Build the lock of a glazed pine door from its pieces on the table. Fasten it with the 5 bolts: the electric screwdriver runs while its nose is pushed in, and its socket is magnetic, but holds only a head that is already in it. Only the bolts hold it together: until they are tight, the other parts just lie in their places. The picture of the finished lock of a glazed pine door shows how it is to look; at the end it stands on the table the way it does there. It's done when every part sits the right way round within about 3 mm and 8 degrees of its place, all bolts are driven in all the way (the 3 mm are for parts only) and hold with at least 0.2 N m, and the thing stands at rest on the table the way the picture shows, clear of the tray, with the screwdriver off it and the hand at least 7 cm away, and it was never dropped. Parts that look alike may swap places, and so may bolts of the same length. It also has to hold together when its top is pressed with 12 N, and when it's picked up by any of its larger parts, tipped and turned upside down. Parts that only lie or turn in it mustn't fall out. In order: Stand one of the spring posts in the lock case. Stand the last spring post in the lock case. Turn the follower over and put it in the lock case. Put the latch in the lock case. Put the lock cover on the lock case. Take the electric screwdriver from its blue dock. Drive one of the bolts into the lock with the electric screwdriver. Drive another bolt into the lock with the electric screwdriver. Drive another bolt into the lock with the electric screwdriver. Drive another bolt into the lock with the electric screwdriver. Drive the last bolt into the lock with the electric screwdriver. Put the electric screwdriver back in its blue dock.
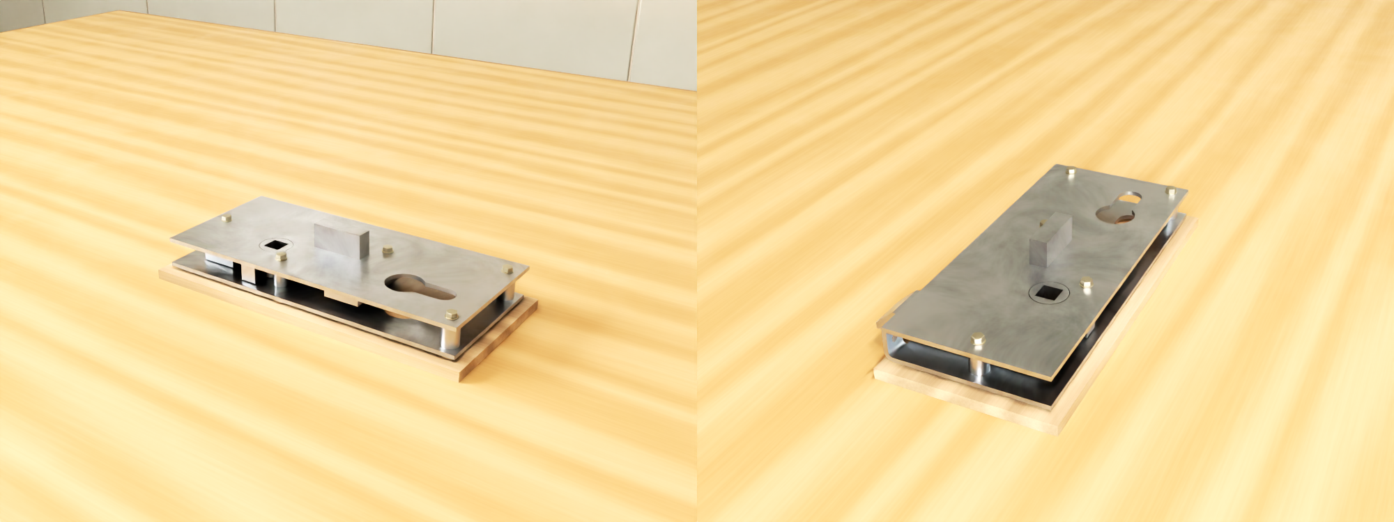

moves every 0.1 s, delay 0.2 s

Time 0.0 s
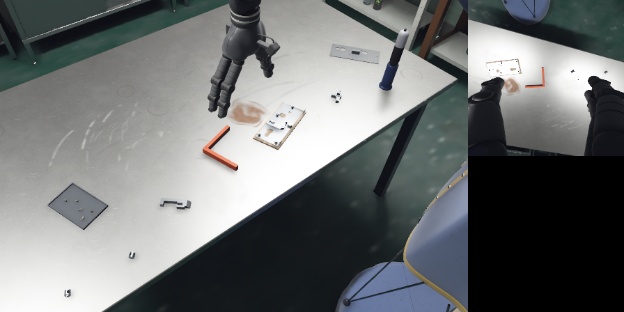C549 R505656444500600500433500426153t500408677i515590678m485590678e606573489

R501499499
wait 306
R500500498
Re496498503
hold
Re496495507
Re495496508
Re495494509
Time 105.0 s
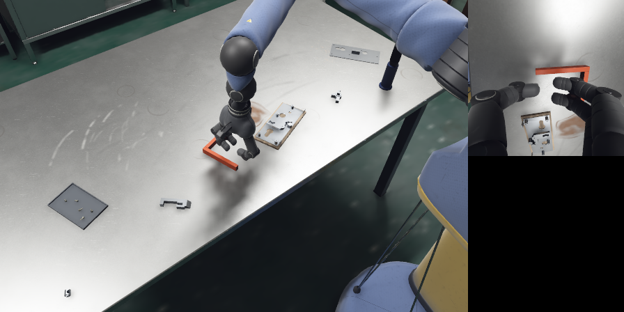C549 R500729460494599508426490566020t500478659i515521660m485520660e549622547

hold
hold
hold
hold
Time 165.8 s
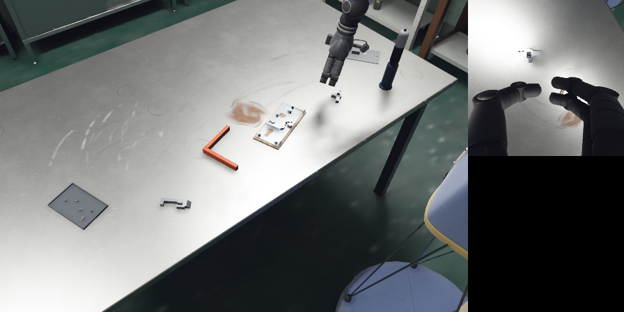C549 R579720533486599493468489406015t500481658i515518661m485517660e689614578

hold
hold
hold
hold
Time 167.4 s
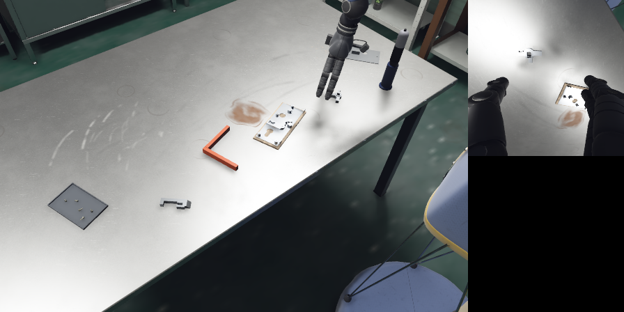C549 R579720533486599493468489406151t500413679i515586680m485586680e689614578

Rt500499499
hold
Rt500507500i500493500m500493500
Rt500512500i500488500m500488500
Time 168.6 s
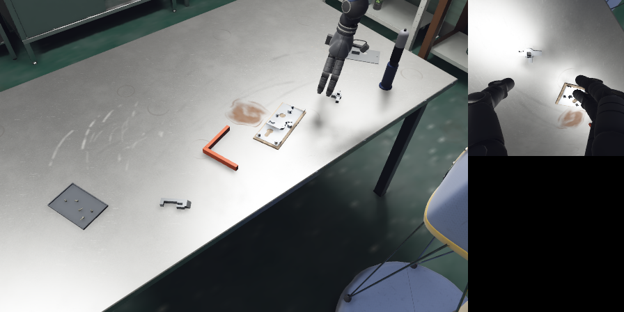C549 R579720533486599493468489406112t500429677i515563678m485563678e689614578

Rt500509500i500488500m500488500
Rt500509500i500495500m500495500
Rt500509500i500495500m500495500
Rt500509500
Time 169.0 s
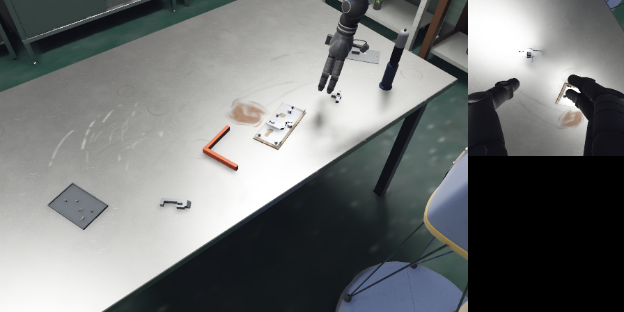C549 R579720533486599493468489406088t500439677i515549678m485549678e689614578

Rt500510500
Rt500505500i500493500m500494500
Rt500514498i500487498m500487498
Rt500502500i500501500m500501500
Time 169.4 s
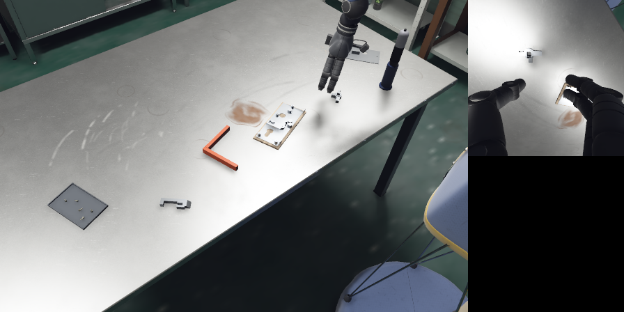C549 R579720533486599493468489406073t500451677i515546678m485546678e689614578

R502500499501500503500t500499500
R506504500502500509500m500507501
R511507502503501515500
R515510503504501520500e569521498
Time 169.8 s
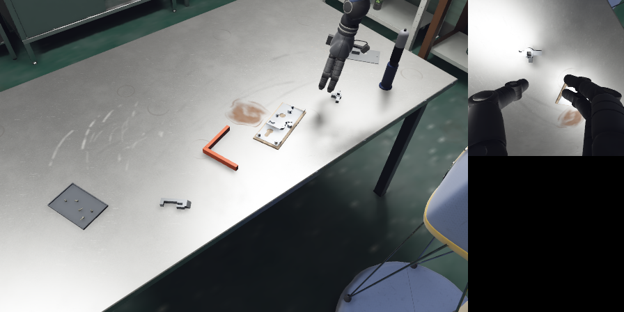C549 R580721533483598494469489406067t500455676i515544678m485544678e690615578

R516511503505501523500
R514511504506501525500
R513512505506501525500e586538482
R513513506505501524500
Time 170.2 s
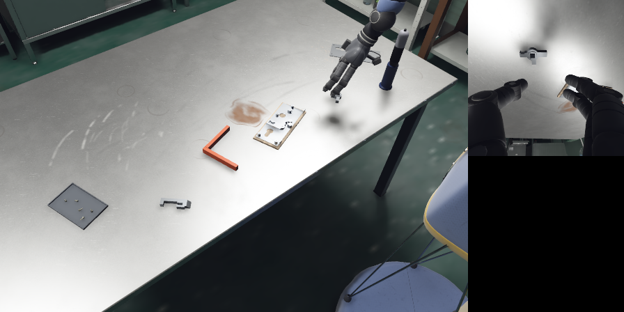C549 R584725534460592499471486405070t500454676i515545678m485545678e715623578

R512511507505502523500
R512512505505502522500
R513509501505501521500
R514508498504501518500
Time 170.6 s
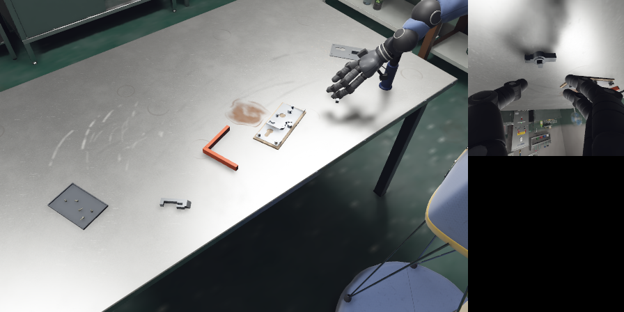C549 R588730537432573507474484405070t500453676i515546678m485545678e745637570

R513506497504501515500
R509504497503501511500
hold
hold
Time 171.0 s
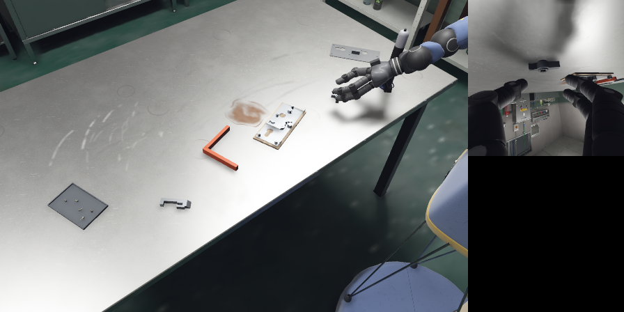C549 R593733538417555512476484404070t500453676i515546678m485545678e762646562

hold
hold
hold
hold
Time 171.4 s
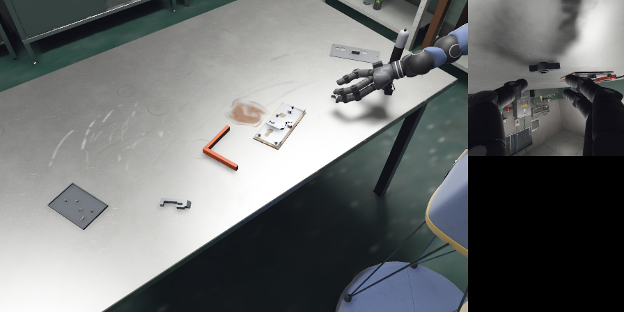C549 R594734537415550513476484404070t500453676i515546678m485545678e764647561

R500499499
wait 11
R500500499
R499506499
R499512499500499500500
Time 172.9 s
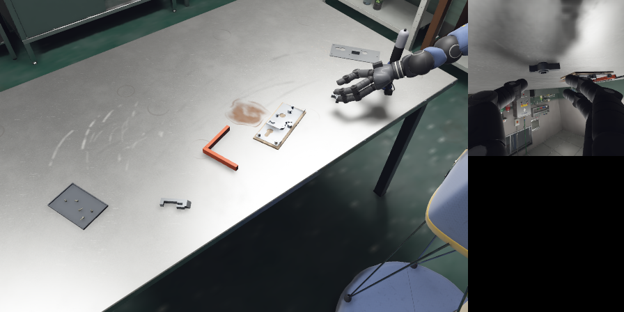C549 R594734537415550513476484404070t500453676i515546678m485545678e764647560

R499512499
R500509499
hold
hold
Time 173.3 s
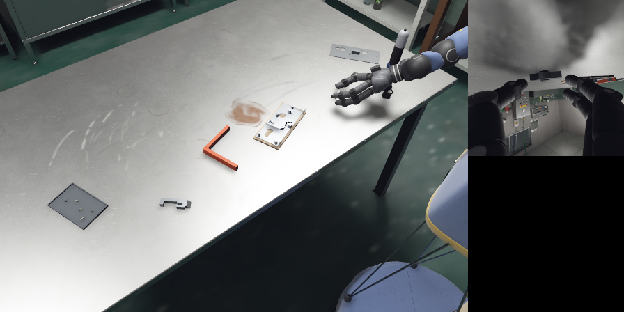C549 R594739538414550512477483404070t500453676i515546678m485545678e763649561

R499498499
R499499499t500506500i500494500m500494500
Rt500504500i500498500m500498500
Rt500506499i500495499m500495499
Rt500512498i500490498m500490498
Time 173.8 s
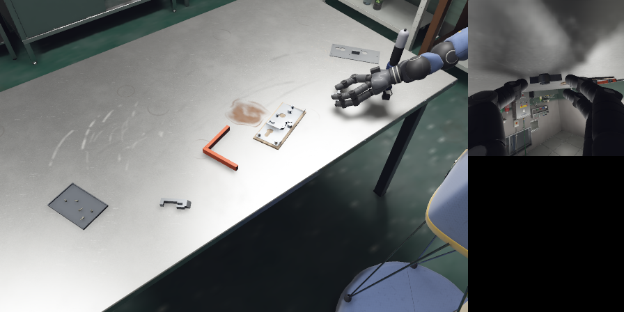C549 R594740537414550512477483404069t500454676i515545678m485545678e762650561

Rt500518496i500485497m500485497
Rt500516497
Rt500516497i500484498m500490499
Ri500481497
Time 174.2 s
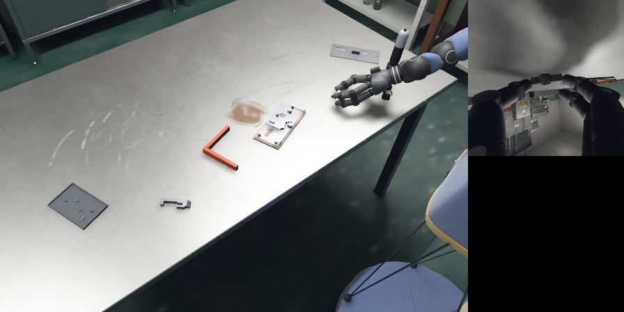C549 R594740537414550512477483404051t500463675i515539677m485533676e762650561

Rt500515497i500479497m500495500
Rt500513497
Rt500512497i500482497m500499500
Rt500508498i500485497m500503501
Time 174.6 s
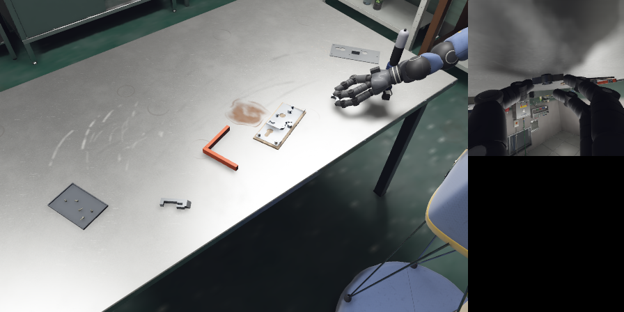C549 R594740537414550512477483404044t500466676i515541678m485524675e762650561

Rt500506499i500486498m500505501
Rt500505499i500487498m500506501
Rt500505499m500504501
Rt500506499i500485498
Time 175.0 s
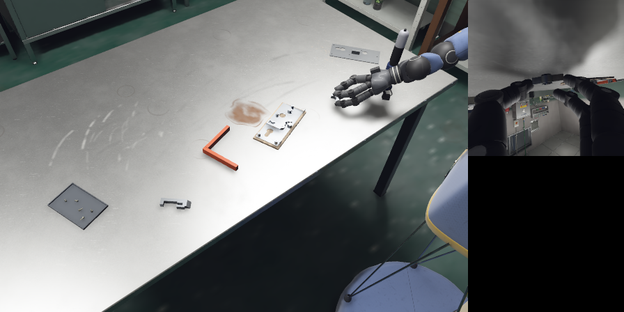C549 R594740537414550512477483404046t500465676i515541678m485526676e762650561

Rt500508498m500499500
Rt500509498i500485497
hold
Rt500508498i500487498
hold
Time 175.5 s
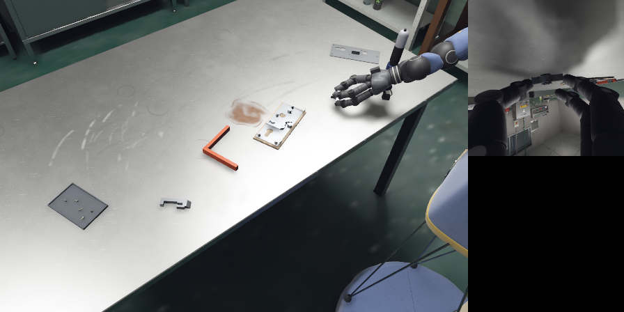C549 R594740537414550512477483404047t500465676i515540678m485528677e762650561

Rt500507498i500488498m500501500
hold
Ri500487498
Rt500508498i500486497
Rt500509498i500485497m500499500
Rt500510498m500498500
hold
Rt500509498i500486498m500499500
Ri500487498
Rt500508498m500501500
Rt500507498i500488498
Rt500507499m500502500
Ri500486497m500501500
Rt500508498
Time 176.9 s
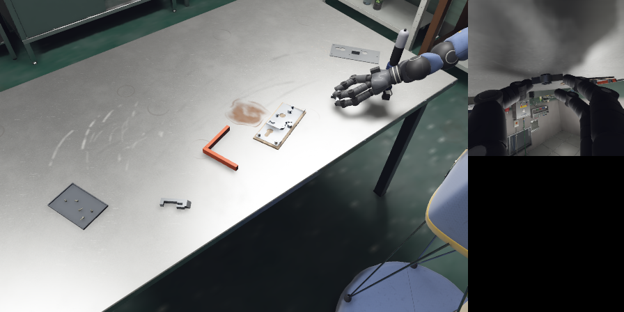C549 R594740537414550512477483404047t500464676i515540678m485527677e762650561

hold
hold
Rt500509498m500499500
Ri500486498
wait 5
Rt500508498
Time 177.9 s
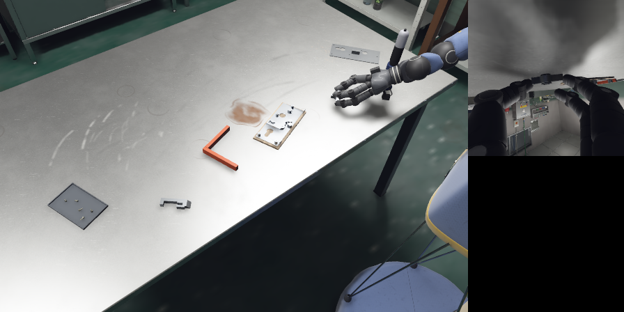C549 R594740537414550512477483404048t500464676i515540678m485528677e762650561

Rm500501500
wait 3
Rt500509498m500499500
R500497499
R500490499
R499482499498500500500
R496473501491503498500
R492468503483506496500t500508498m500501500
R489466505478508494500i500487497
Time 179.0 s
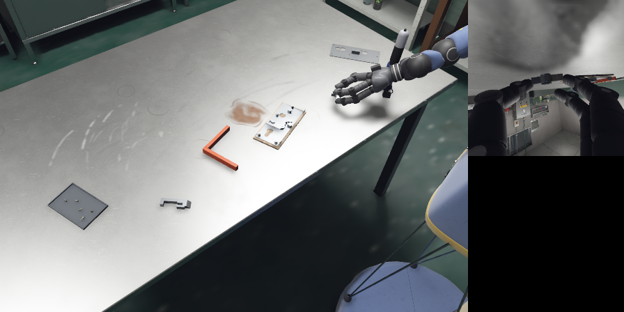C549 R593736537414550511477482404047t500464676i515540678m485527677e763648561

R488468505475509493500e489478508
R488471506473510492500
R487475507472512490500t500510498i500486498m500499500
R486480508470514488500t500511498
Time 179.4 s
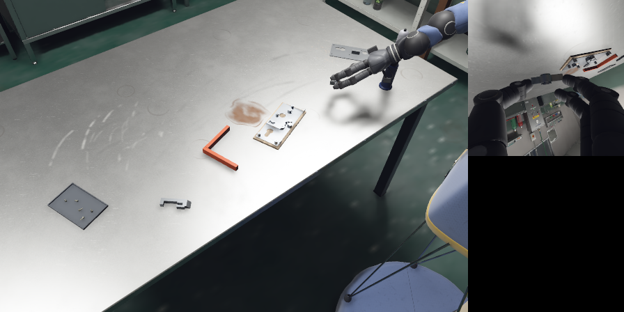C549 R589723539419559504465457417048t500464676i515539678m485528677e761641563

R484485508470515487500e468485515
R483490508470516485500t500510498
R484494507471518484500t500508498i500487498
R484498507472519483500t500507498i500488498m500501500
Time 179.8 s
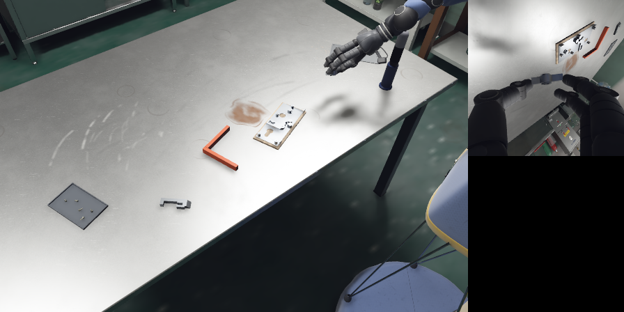C549 R585716542427568493446436445047t500464676i515540678m485527677e750634568

R484503507474519482500
R484509507475519481500m500502500e456496512
R484515507477520480500i500487497m500501500
R485522506479519480500t500509498i500486497m500499500
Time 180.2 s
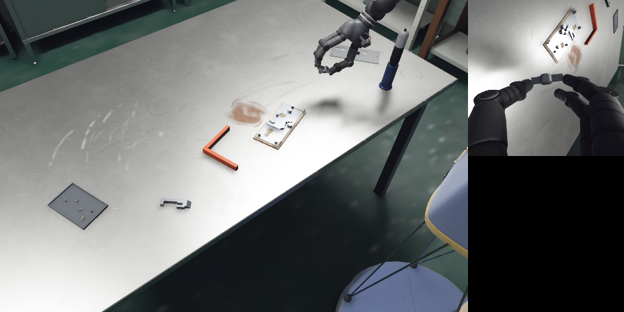C549 R577716546443579478420441497048t500464676i515540679m485528677e734631574

R486527505482518481500t500510498
R488526506485516483500t500511498i500485498m500498500e462509505
R490525504488514486500
R492521503492510489500t500510498i500487498
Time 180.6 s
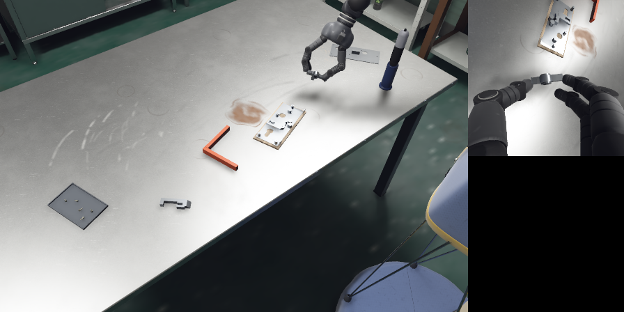C549 R571725549459584465411471536047t500464676i515539678m485528677e715633578

R495516501496506494500t500508498i500488497m500501500
R499513499499502497500t500506499i500489498m500502501
R500506499t500505499m500503501
R500500499500500500500
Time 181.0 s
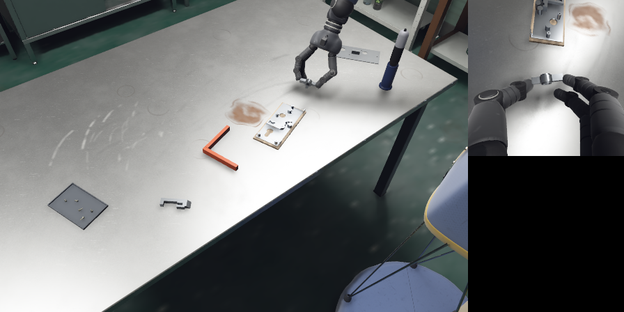C549 R568735550467585459415492552047t500464677i515540679m485527677e704637579

hold
R500498499i500488498
Rt500507499
hold
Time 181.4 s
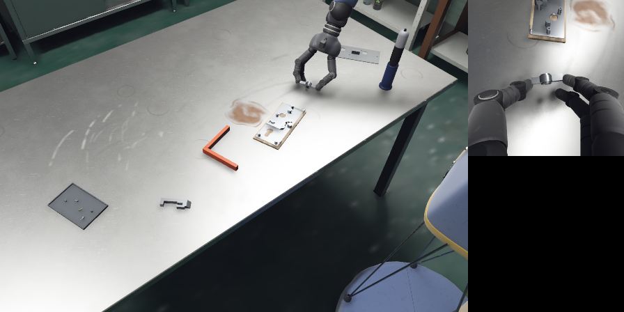C549 R568737550467585459415493553048t500464677i515540679m485529677e703638579

hold
Ri500490498
Rt500506498
hold
Ri500491498m500501500
R500500499497500500500t500507499i500489498
R500501500495500500500t500509498i500488497m500498499
R500503500496500500500t500511498i500487497m500497499
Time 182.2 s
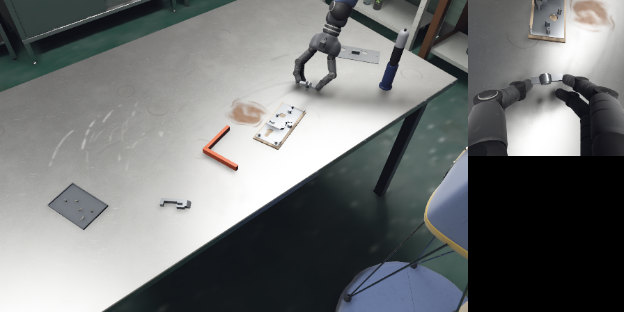C549 R568737551467585459415493553049t500463677i515539679m485529677e703638579

R500503499
R500502499i500486498
R500501499t500510498i500487498
Rt500509498i500488498
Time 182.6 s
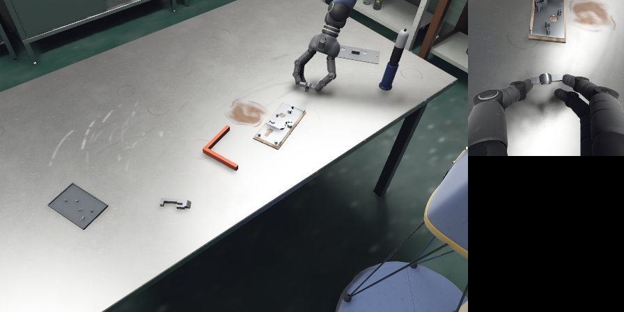C549 R568739551467583455415496553048t500464677i515539678m485528677e702640578

R500498499t500508498m500501500
Rt500507498i500488498
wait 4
Rt500508498i500487497
Rt500510498i500486497m500499500
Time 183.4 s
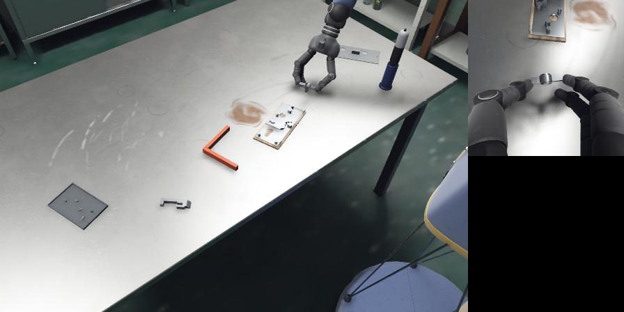C549 R568739551467583455415496553048t500464676i515540678m485528677e702640578

Rt500506499i500491499
Rt500501500i500499500m500499500
R501499499t500499500i500501500m500502500
Rt500497500i500502500m500504500
R500499498t500496500i500503500m500505500
Rt500494500i500506500m500510501
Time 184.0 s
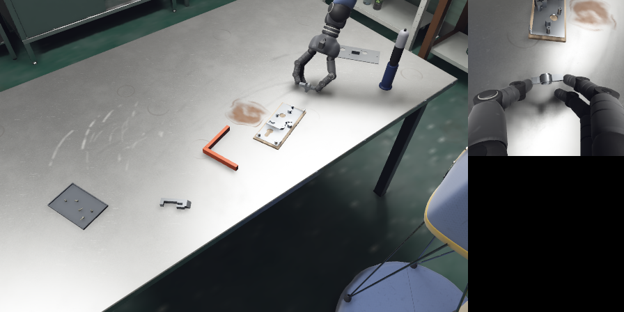C549 R568739551467583455415496553049t500463677i515541679m485528677e702640578

Rt500492500i500508500m500514501
Ri500504500m500515501
Ri500499500m500513501
Rm500510501
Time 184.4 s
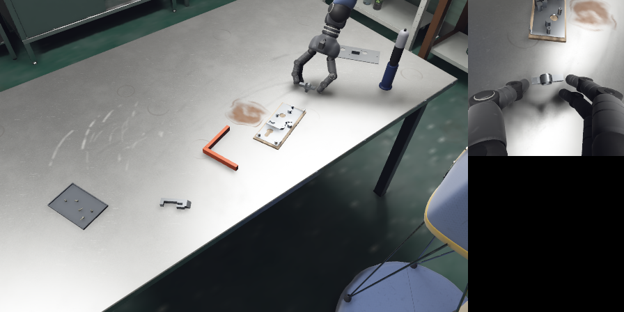C549 R568739551467583455415496553063t500457677i515547679m485537677e702640578

R500497499
R500492499
R500487499m500498500
R500484499m500495500
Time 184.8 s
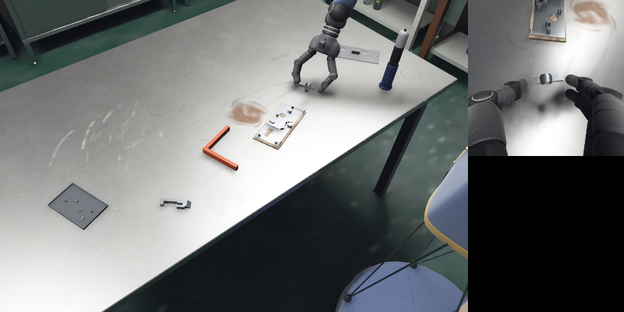C549 R568739551467583455415496553073t500453677i515546679m485551678e703640578

R500486498
R500491498
hold
hold
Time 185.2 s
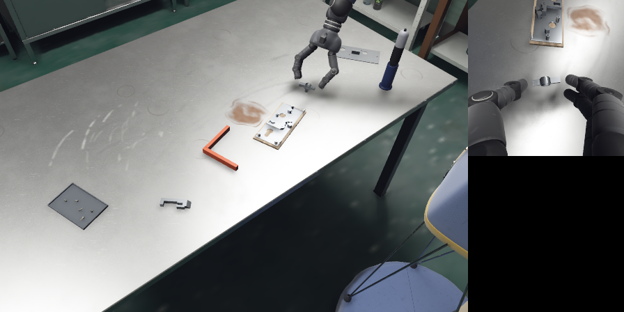C549 R568733551467583455415495553071t500453677i515546679m485547678e703638579

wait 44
Ri500499500m500499500
R499494497505498498500
R497489495511496495500
R495485492518494493500
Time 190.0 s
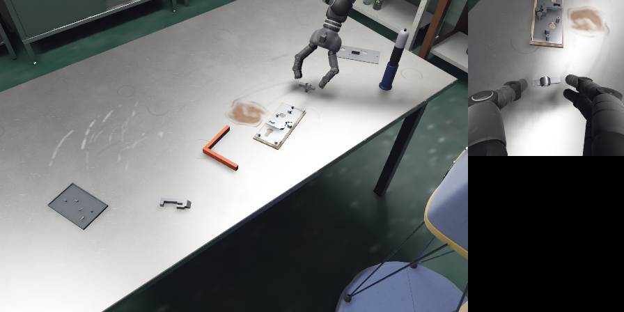C549 R568733551467583455415496553071t500453677i515546679m485546678e703638579

R495486491523492491500e460468500
R494489490526491488500
R494493489528490486500
R493497488527489485500e424458487
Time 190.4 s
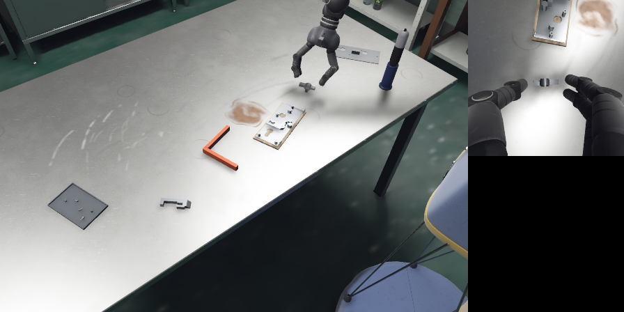C549 R567729549478594473411492544070t500453677i515545679m485546679e692628579

R494501490524490485500e423456481
R495503492521492486500e425458476
R497507493518493488500e430461471
R497507494514494490500e438463470
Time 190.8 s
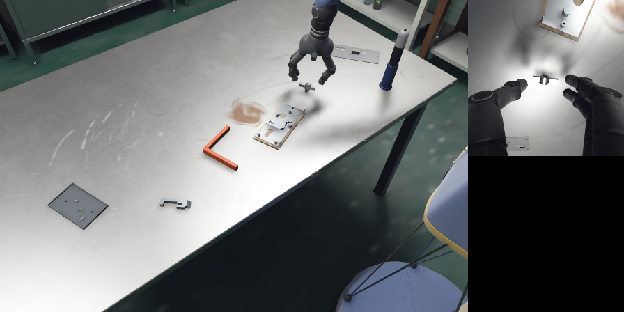C549 R565728546498600508404496528070t500453677i515545679m485546679e663611574

R498507494511496492500e447472471
R499503497508497495500
Re485495491
R501499499501500499500
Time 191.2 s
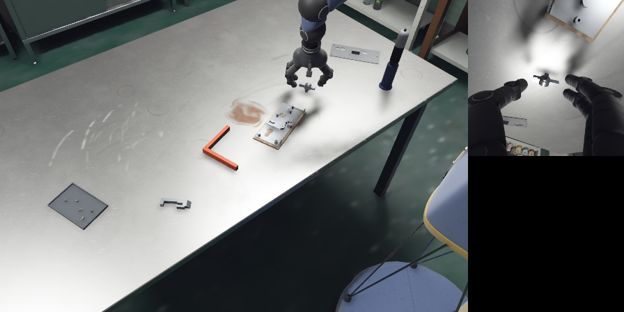C549 R564732544511595529402505520070t500453677i515545679m485546679e638596562

hold
hold
hold
R500498499
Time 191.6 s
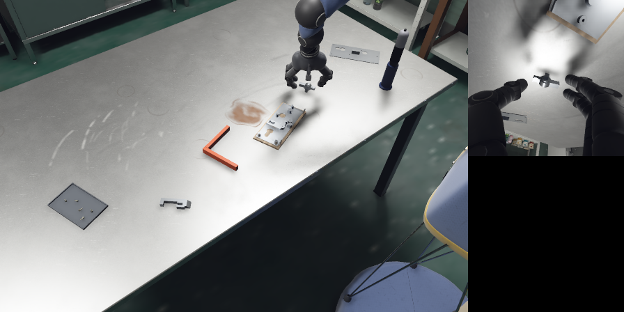C549 R564732544513594532402507519070t500453677i515545679m485546679e634594559

hold
hold
hold
hold
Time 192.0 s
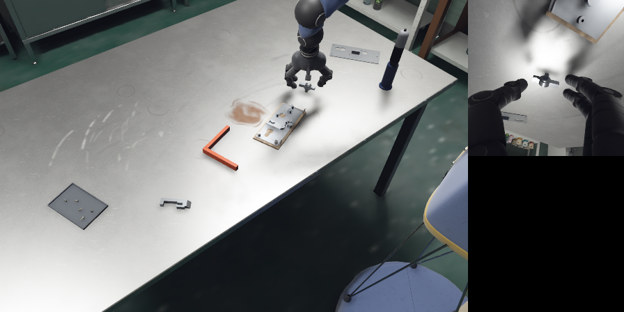C549 R564732544513594532402507519070t500453677i515545679m485546679e634594559

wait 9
R500500498
R500501498e496497497
R500503498e493493494
R500503499e493493494
R500504499
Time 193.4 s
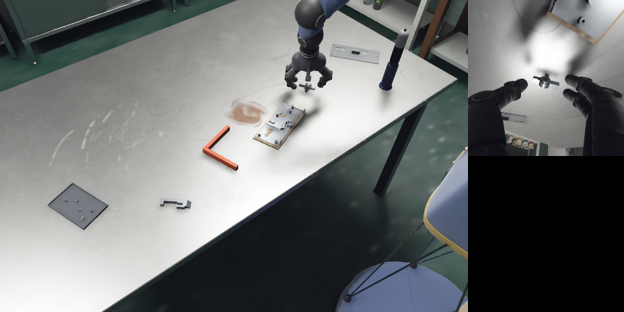C549 R564733544513594532402507519070t500453677i515545679m485546679e633593558

R500504499
R501504499
R500504499
R500504498
